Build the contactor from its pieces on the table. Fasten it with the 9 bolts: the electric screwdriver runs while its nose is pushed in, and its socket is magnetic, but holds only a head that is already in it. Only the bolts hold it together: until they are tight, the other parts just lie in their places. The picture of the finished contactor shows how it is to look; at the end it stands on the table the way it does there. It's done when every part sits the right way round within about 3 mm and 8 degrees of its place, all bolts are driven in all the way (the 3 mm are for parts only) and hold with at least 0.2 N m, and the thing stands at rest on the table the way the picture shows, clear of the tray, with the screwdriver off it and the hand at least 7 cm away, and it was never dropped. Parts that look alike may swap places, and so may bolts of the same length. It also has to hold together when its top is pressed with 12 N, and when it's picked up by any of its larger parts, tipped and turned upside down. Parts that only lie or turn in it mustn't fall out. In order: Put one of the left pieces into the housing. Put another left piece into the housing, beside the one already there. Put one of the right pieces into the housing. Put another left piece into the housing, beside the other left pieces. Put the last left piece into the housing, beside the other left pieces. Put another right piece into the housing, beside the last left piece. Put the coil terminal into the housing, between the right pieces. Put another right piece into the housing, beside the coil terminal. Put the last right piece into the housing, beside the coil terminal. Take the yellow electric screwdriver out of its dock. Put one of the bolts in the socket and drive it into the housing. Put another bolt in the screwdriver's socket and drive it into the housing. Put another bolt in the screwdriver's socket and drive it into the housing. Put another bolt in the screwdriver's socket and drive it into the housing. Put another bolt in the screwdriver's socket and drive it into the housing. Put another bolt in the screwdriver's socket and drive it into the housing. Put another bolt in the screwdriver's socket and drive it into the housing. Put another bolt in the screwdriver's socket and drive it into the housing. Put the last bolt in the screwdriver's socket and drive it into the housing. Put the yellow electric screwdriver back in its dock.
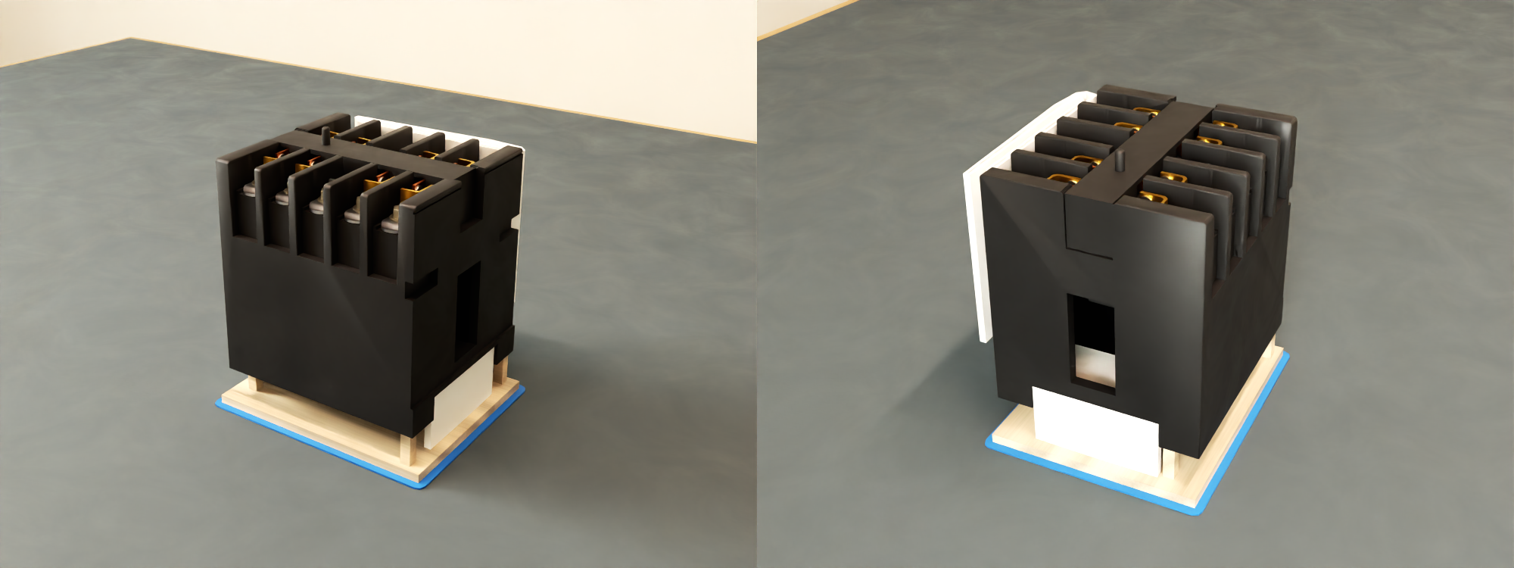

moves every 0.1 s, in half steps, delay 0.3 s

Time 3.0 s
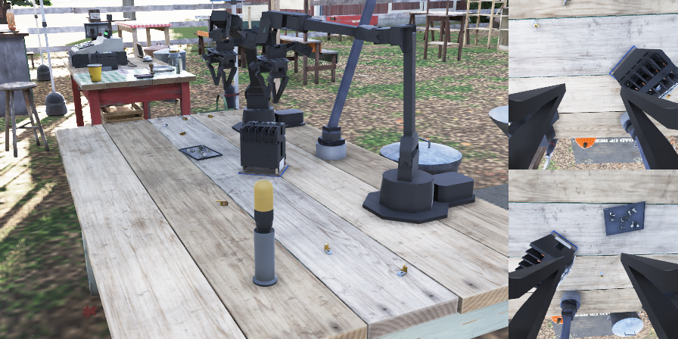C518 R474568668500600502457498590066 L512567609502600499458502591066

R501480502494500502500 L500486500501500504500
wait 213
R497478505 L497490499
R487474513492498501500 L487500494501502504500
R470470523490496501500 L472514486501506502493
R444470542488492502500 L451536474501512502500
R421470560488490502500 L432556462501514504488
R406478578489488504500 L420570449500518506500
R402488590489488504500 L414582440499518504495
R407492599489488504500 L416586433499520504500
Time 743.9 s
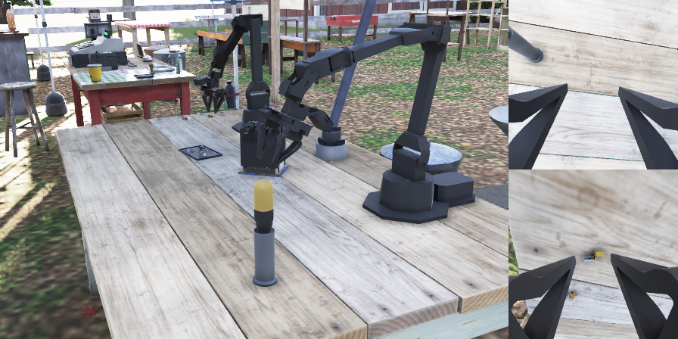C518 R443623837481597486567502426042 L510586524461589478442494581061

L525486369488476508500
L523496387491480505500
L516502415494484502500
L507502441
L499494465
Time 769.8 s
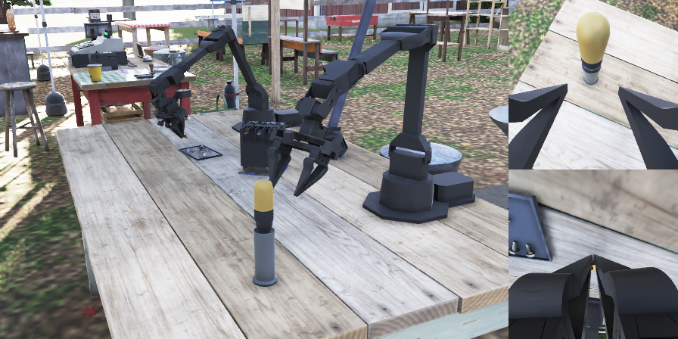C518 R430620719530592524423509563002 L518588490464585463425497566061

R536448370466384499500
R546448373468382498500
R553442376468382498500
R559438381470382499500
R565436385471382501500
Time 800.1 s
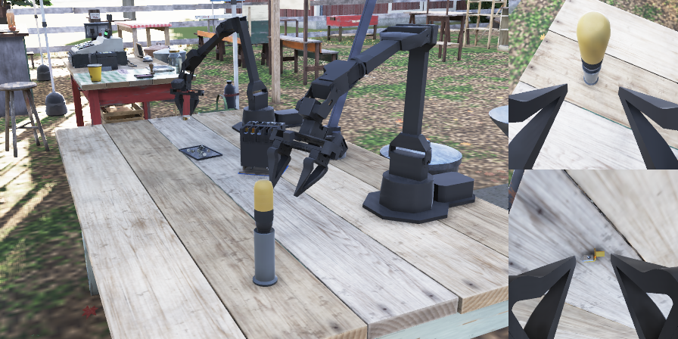C518 R415625827489597479592502462042 L518588490464585463425497566061

R497508497
hold
hold
hold
hold
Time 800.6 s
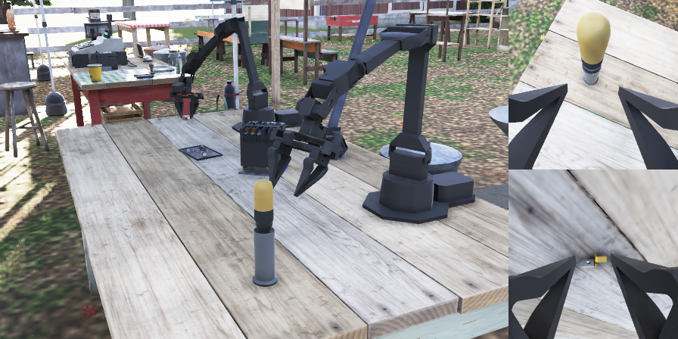C518 R415628826488597478592503461042 L518588490464585463425497566061

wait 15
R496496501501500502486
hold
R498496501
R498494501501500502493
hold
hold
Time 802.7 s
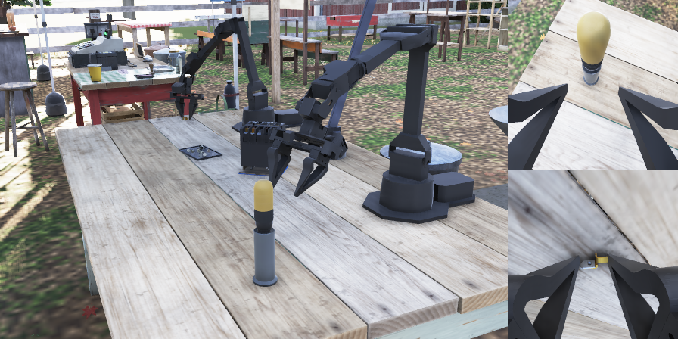C518 R415628826488597478592502461032 L518588490464585463425497566061

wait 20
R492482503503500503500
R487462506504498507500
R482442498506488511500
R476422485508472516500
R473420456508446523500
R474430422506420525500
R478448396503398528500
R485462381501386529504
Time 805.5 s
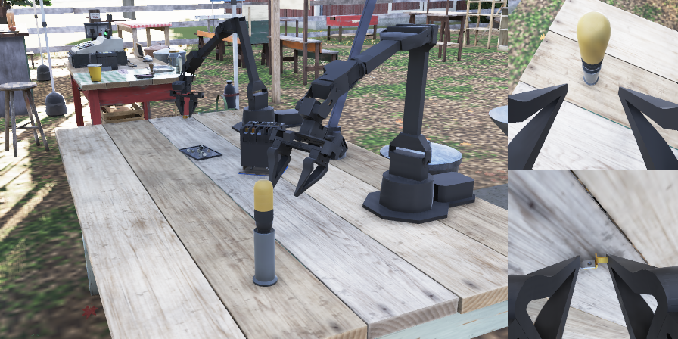C518 R415624825488597477595505469032 L518588490464585463425497566061

R491474374499382530500
R494476375498382530500
R498478376494382532500
R501480377493382534500
R502484381489382535500
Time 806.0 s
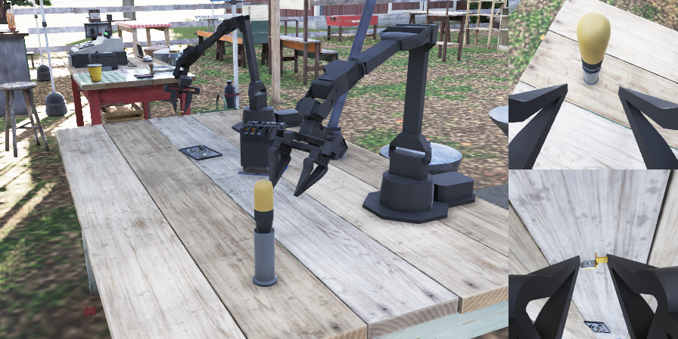C518 R412618805491595469590521539032 L518588490464585463425497566061

R502488386486382534500
R502488387484384535500
R503488389482384535500
R499486391479386539500
R500484392475386540500
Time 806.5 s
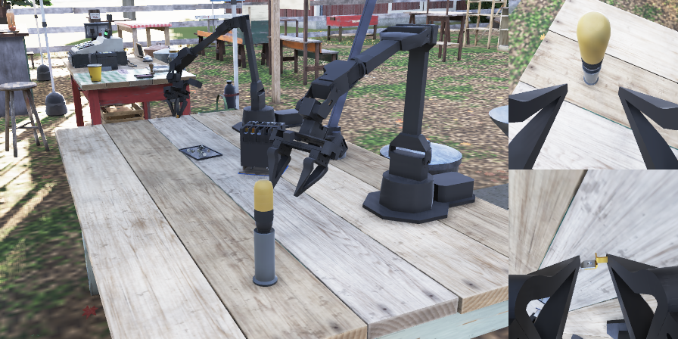C518 R413617782501591459526539588032 L518588490464585463425497566061

R502486392474386541500
R502486392469386540500
R503488389467388541500
R502488387463388540500
R504490387459390541500
